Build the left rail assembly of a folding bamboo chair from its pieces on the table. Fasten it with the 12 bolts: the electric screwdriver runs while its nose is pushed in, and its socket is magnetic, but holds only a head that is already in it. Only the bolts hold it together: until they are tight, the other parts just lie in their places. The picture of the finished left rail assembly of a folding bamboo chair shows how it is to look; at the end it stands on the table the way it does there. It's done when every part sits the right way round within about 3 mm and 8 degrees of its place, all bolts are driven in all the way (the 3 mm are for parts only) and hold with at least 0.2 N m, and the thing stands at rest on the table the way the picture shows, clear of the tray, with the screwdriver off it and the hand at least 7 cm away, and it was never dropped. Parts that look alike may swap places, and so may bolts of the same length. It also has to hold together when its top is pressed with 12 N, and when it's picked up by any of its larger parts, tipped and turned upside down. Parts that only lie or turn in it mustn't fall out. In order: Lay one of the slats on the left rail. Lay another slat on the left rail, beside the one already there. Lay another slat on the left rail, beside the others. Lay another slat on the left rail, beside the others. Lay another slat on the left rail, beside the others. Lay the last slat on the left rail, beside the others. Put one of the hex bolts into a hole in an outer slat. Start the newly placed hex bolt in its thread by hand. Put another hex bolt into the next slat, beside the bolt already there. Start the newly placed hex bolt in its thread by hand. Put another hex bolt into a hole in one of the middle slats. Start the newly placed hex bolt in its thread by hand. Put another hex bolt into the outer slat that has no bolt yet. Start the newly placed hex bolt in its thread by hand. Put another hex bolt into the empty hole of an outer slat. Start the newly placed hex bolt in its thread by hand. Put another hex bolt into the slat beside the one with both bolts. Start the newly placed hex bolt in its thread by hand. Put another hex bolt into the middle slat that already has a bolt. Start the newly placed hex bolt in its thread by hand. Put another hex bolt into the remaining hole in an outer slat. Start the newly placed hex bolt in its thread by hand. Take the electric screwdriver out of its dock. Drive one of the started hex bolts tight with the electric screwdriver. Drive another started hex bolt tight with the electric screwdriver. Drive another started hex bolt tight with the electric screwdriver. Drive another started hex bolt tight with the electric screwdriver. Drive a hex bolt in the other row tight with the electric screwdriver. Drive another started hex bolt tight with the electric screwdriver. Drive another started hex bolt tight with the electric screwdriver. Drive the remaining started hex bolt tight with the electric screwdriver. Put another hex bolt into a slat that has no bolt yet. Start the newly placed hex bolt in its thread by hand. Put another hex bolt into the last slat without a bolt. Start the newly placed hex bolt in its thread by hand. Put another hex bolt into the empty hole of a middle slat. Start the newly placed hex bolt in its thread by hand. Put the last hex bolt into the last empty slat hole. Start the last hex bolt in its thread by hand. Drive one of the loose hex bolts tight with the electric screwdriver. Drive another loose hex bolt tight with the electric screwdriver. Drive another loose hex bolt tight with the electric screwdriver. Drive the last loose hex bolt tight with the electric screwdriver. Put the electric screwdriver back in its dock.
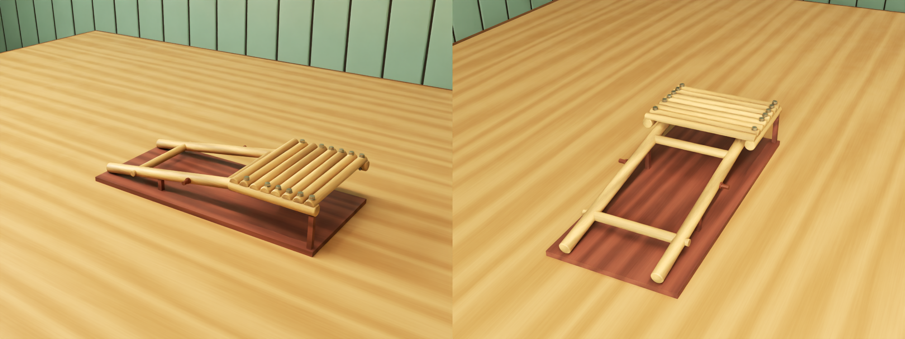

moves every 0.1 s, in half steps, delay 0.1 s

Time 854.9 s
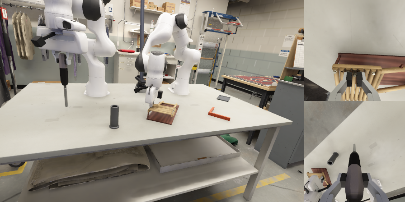C519 R418526410500600500404500529027e409438523 L508583467499600500522500597008e531466562

L500500500500500500497
hold
L500500500500500500497
hold
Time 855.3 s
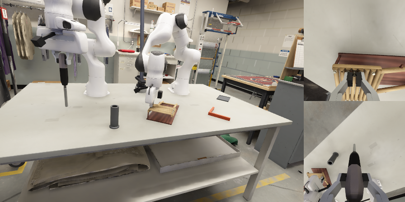C519 R418526410500600500404500529027e409438523 L508583467499600500522500597006e531466562

hold
L500500500500506500508
L500502500500528500500
L500504500500554500500
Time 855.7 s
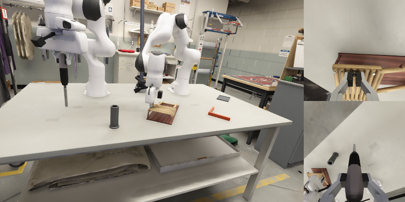C519 R418526410500600500404500529027e409438523 L508583467499600500524500597005e532466562

L500504500500584500500
L500504500500606500500e520496486
L502504500500616500500
L502504500500616500500
